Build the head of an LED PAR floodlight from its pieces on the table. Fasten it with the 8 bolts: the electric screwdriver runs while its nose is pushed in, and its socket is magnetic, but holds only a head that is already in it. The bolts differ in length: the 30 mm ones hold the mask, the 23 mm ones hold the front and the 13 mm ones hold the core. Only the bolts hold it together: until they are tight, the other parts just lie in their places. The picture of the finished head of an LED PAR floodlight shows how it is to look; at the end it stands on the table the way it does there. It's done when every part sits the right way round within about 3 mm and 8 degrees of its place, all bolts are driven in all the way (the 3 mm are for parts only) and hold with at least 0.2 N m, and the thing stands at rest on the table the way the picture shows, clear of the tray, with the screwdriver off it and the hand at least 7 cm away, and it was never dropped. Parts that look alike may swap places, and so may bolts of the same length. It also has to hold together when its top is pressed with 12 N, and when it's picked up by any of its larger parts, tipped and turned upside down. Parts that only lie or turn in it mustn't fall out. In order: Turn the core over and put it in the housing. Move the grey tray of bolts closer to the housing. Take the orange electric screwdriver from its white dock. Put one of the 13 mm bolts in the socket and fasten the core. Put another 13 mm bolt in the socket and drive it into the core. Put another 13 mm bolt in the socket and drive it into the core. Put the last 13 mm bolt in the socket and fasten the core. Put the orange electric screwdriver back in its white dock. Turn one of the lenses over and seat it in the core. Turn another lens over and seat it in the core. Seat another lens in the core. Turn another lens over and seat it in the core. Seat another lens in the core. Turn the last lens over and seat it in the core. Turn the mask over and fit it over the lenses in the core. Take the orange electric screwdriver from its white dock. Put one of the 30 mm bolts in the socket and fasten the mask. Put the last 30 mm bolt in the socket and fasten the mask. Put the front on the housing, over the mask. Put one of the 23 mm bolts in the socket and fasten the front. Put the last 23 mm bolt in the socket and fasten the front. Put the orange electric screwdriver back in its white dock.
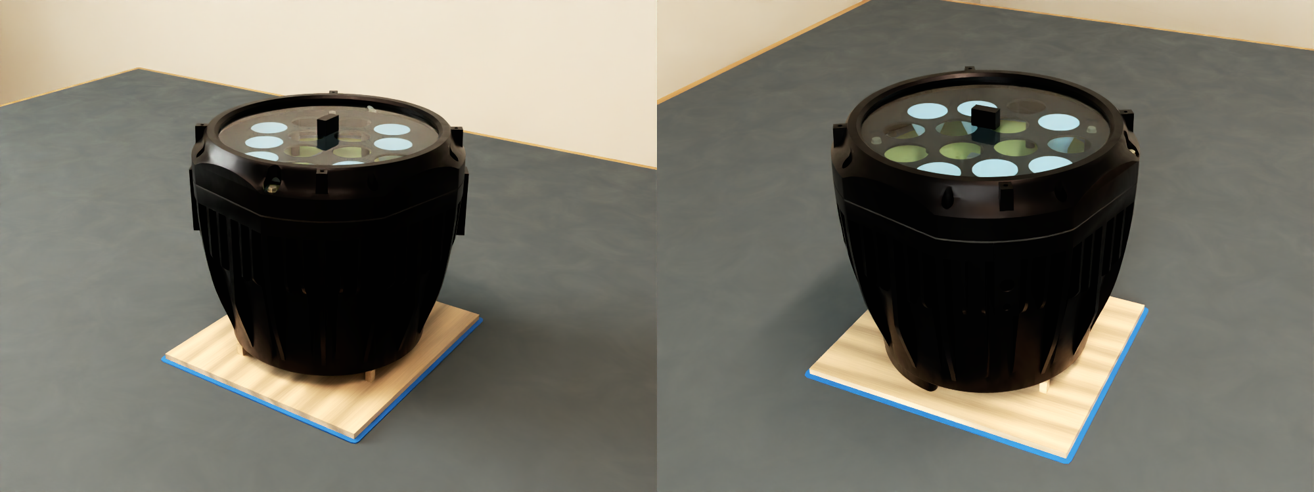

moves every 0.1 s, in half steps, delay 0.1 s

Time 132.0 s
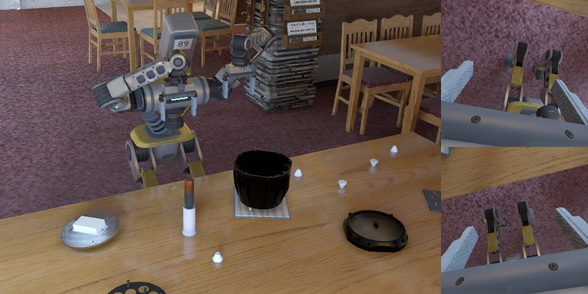C526 R469681687500600500410500457110e405659684 L527679745500600500410500457110e556634810

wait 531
R500494500 L500494500
R500484500e500484500 L500484500e500484500
R500470500e500468500 L500470500e500466500
R500456500e498454500 L500456500e502452500
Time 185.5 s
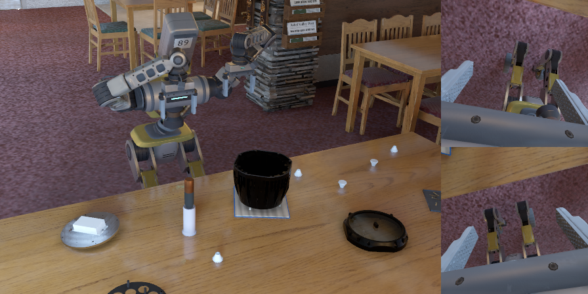C526 R469677687500600500410500457110e405655684 L527676745500600500410500457110e556631810

R500448500e500446500 L500448500e502446500
R500440500e500438498 L500440500e502438500
R500436500e499434496 L500436500e504430501
R500436500e499434494 L500436500e506426499
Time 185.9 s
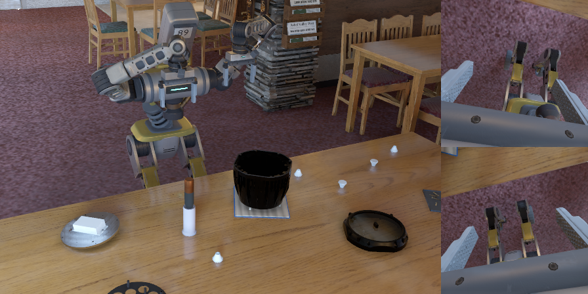C526 R469666687500600500410500457110e405646685 L527665745500600500410500457110e555623810

R500442500e498436489 L500442500e510426500
R500450500e498442487 L500450500e514428499
R500460500e497452485 L500460502e516436499
R500474500e497466485 L500474502e516448499
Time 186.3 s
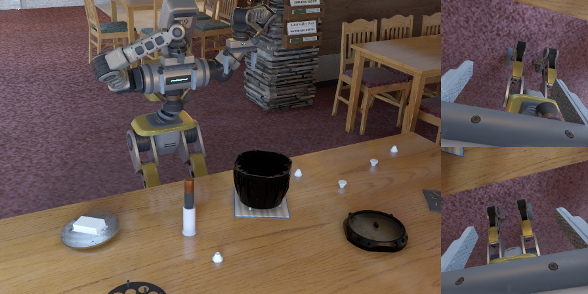C526 R469654687500600500410500457110e405634686 L527653745500600500410500457110e554612810

R500488500e499482486 L500488500e514466499
hold
hold
hold
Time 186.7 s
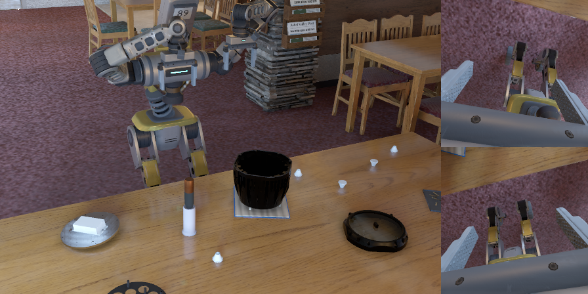C526 R469652687500600500410500457110e405629684 L527650745500600500410500457110e556605810

hold
hold
hold
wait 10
L500500500498496502500
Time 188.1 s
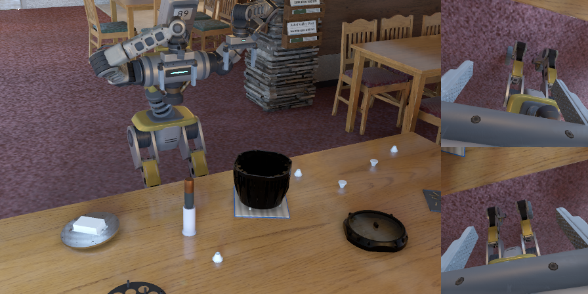C526 R469652687500600500410500457110e405630684 L527650745500600500410500457110e556605810

L500500500497492504500
L498498502495486507500
L496496501492482509500e500504520
L496496501492478513500
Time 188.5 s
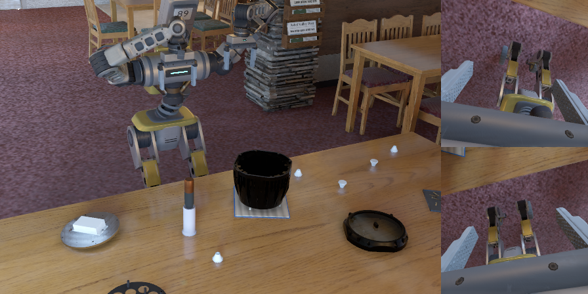C526 R469652687500600500410500457110e405630684 L526650745496600496413495450110e557606812

L494494499491472515500
L494494499488468518500e500510531
L490492498488466522500
L488488498487462526500e503518537
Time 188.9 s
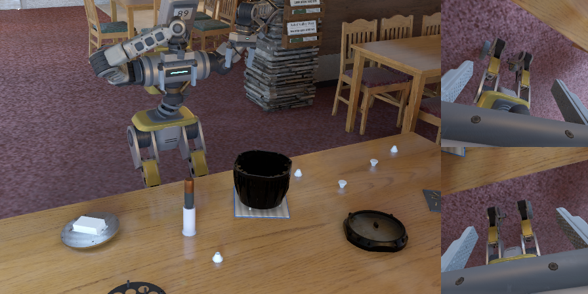C526 R469652687500600500410500457110e405630684 L525648745484598485430478432110e557609819

L489484496486458530500
L487482495487454534500e504526542
L487478495488452541500
L485474493490452545500e506534542
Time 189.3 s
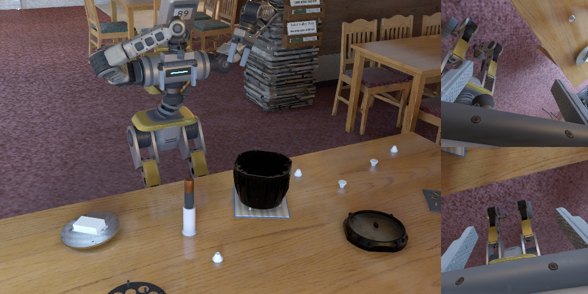C526 R469652687500600500410500457110e405630684 L522645744467589468465457416110e559615828

L483470493490452551500
L481464492493452558500e509542538
L481458492496454564500
L483452493499456569500
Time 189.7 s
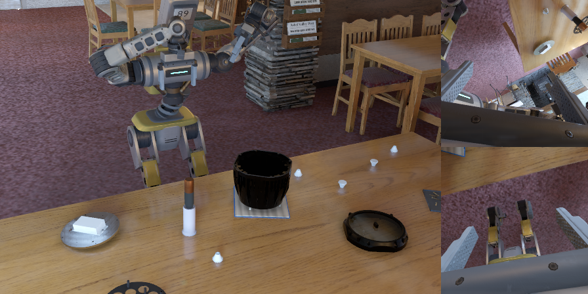C526 R469652687500600500410500457110e405630684 L518638742451572451510449415110e560621835

L483448495502460574500
L482442497505464580500
L484438499510470585500
L486436501516478590500
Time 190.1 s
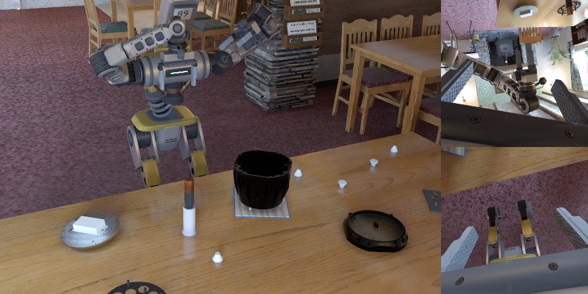C526 R469652687500600500410500457110e405630684 L514624742433535435562478425110e565637841

L487434504521486595500e520558500
L491432502528494601500e527560489
L501430496534502610500e531558477
L518434481543508620500e533554465
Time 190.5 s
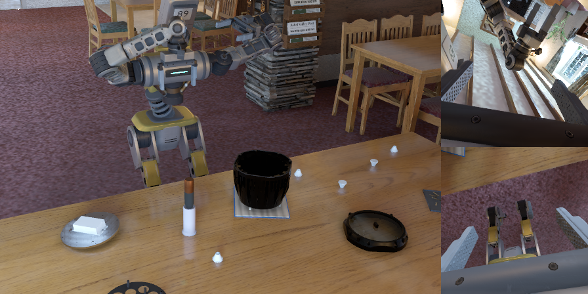C526 R469652687500600500410500457110e405630684 L513612742426499433563534430110e569646840

L545448458552514624500e531548455
L575476425560514625500
L604516391568510627500
L616566369575504622500
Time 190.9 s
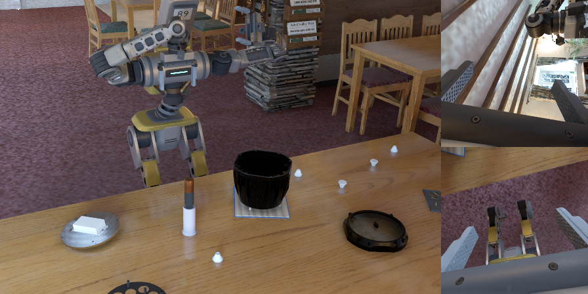C526 R469652687500600500410500457110e405630684 L525603730440462430494590456110e575656832

L614622359583498613500
L599670364588492604500
L573706381594490597500e512522456
L544728408598490587500
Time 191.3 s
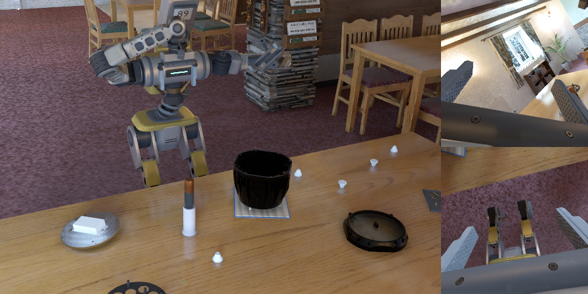C526 R469652687500600500410500457110e405630684 L548637698474481406419558511110e580665818

L515736434603492580500e510518449
L496688467592490560500e509500451
L489618494576490539500e508484459
L493566507559490521500e505476464
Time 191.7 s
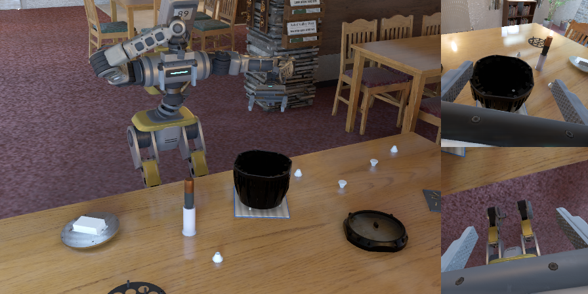C526 R469652687500600500410500457110e405630684 L549675689477530407403504525110e582667810

L498532512549492511500e503470472
Re500500500 L501518516543492508500e503468474
L500514522540490505500e502464478
Re504506503 L503510529538490503500e499466482
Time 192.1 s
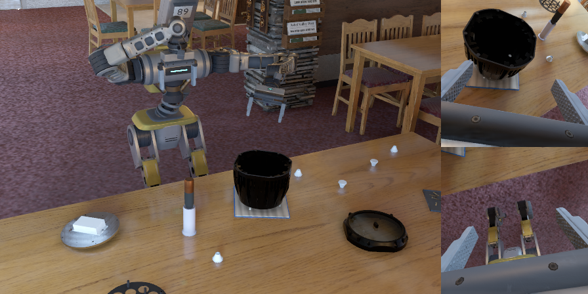C526 R469652687500600500410500457110e404629684 L549683693479561424402486516110e582659803

L502504533538490503500e497460483
L501504539538490501500e497464485
L502498541538490501500e496458487
L504500545537488499500e494458489
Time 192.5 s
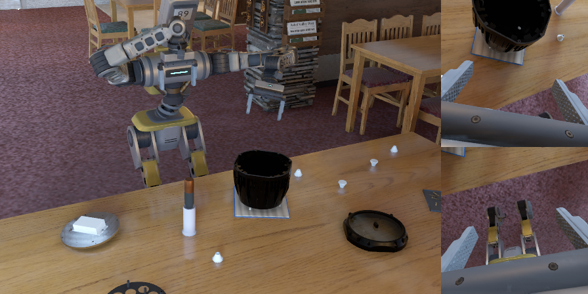C526 R469651687500600500410500457110e405630684 L549683700483578440402482505110e582653800

L503498547537486499500e492462490
L505494548535486498500e491462492
L507490548533486498500e491462496
L507488550531488496500
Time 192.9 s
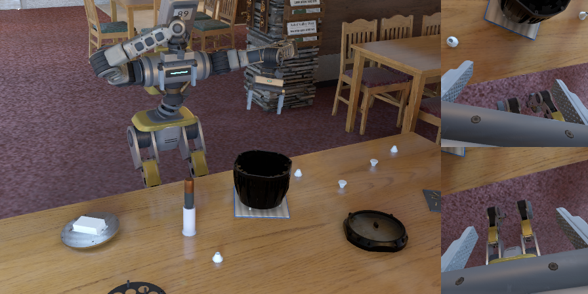C526 R469652687500600500410500457110e405630684 L550682712489593464402484488110e580642799

L507488548529488495500e492468500
L508486546525486497500
L506484544523486496500e489468504
L507484540523488496500
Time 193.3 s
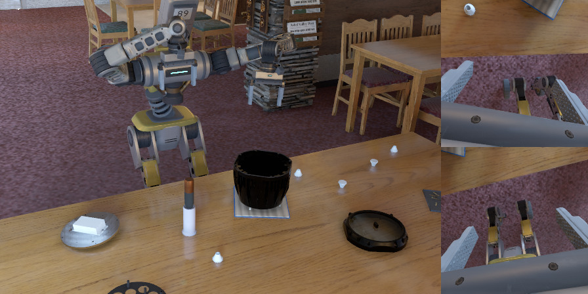C526 R469652687500600500410500457110e405630684 L551679721494598480403489477110e579638799

L507482536519490495500e489474502
L506486534517492495500
L505486529515492497500e493480505
L504488523513492498500
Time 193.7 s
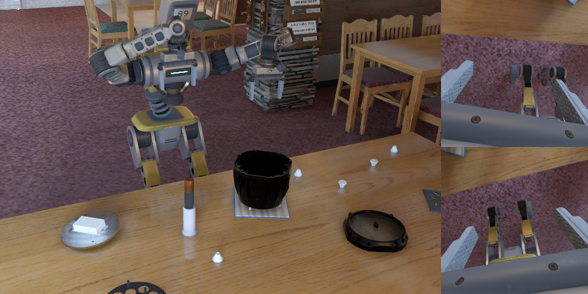C526 R469652687500600500410500457110e405630684 L553676729498600493405496469110e577632800

L503490519509494498500
L501494514507496497500
L502494509504498499500e495490503
L501496504
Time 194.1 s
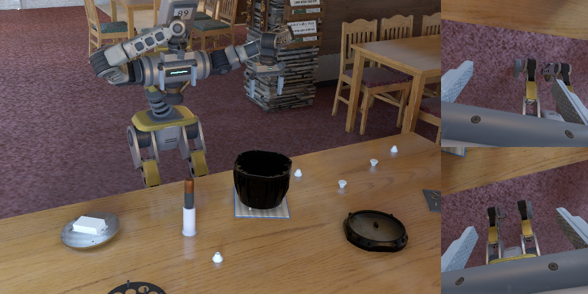C526 R469652687500600500410500457110e405630684 L553674733500600500406500465110e576630800

hold
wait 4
R502500502
R505502507505502497500
R508502512509504494500
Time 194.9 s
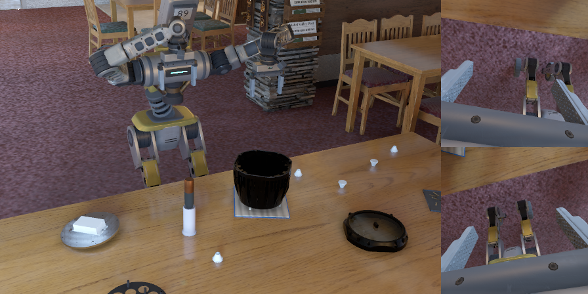C526 R469652687500600500410500457110e405630684 L553673733500600500406500465110e575629801

R511502518512506490500e491498502
R516500525516508489500
R518498534521510486500e487498502
R523498539528514483500e484500501
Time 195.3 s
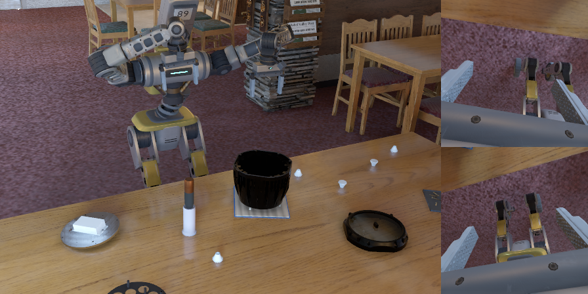C526 R471652691507599509408510461110e403630684 L553674733500600500406500465110e575630801

R526494546532518482500e482500501
R527486550538520483500e482502501
R530476555544524482500e480504500
R532466557550528481500e475506501
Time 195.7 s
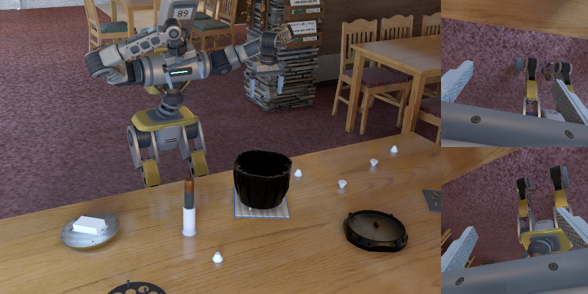C526 R477650701522593530407529478110e400630684 L553673733500600500406500465110e575629801

R532454557556532482500e473506503
R533440553564536484500e471506503
R534426545572540487500e469506502
R535416533579542490500e469506504
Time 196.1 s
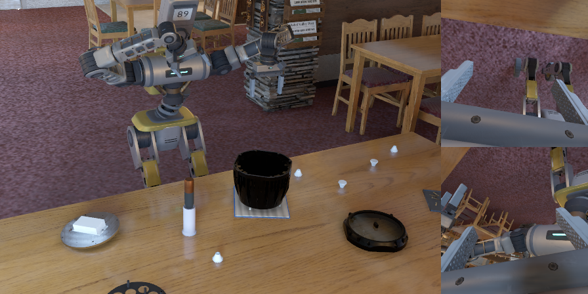C526 R484641713543570556411543515110e394631685 L553673733500600500406500465110e575629801

R533406518585542494500e469508504
R531398498592544497500e467510504
R529394473598546500500e466510506
R526398450603546505500e466510508
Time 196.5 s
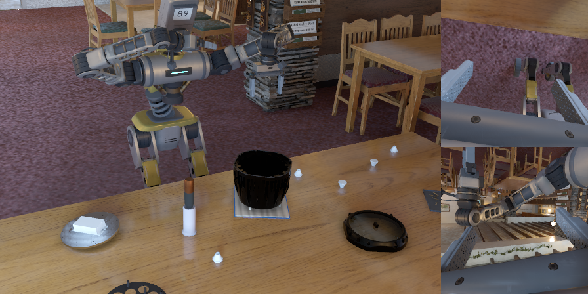C526 R492618717570521569429514568110e386633686 L553673733500600500406500465110e575629801

R523408429606544508500e468508508
R519424410610542509500e472506509
R516444393612540511500
R511470386612538513500
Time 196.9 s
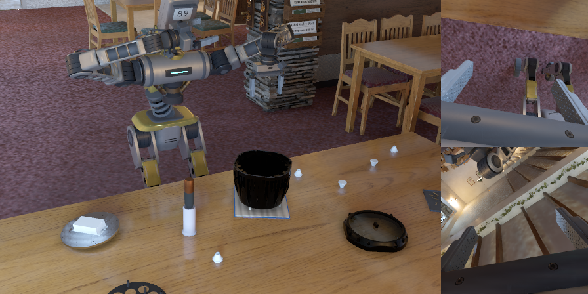C526 R496601703587483546451457576110e381633688 L553674733500600500406500465110e575629801

R506494383611536515500
R501520386611536515500
R496544393609536516500
R489570404607536518500e486492510
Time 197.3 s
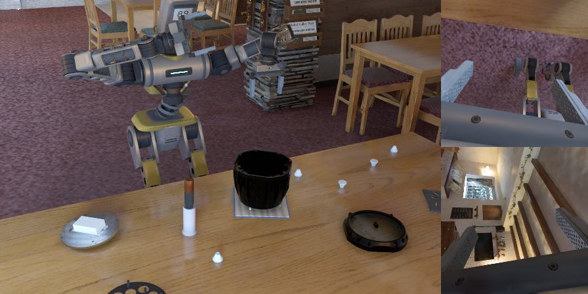C526 R498599678596473500474407526110e377634690 L553673733500600500406500465110e575629801

R481588417603538517500e489500506
R474606434600538519500
R463612450596540518500
R451620466592544521500e490490510
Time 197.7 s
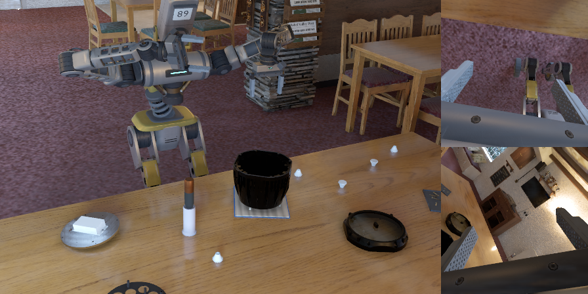C526 R494617660592502462484412456110e374633692 L553674733500600500406500465110e575629801

R441624479587546523500
R430618493581546523500e490490510
R422612504574546526500
R416600513568548527500
